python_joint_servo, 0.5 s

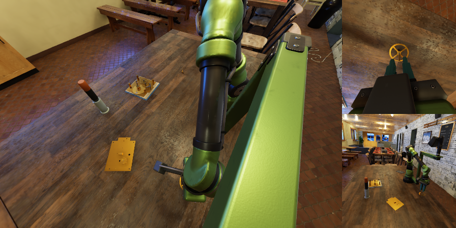R joints -50 31 53 110 -47 64 -109, -17 389 95, 0 0 -100, -49 87 0, 22. Camera 19 441 534, 30 -46 -83, -84 -55 0
arm.servo_j([-0.874, 0.537, 0.922, 1.917, -0.820, 1.109, -1.909])
arm.gripper.move(0.022)

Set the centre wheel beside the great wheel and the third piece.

arm.servo_j([-0.906, 0.584, 0.894, 1.933, -0.856, 1.055, -1.881])
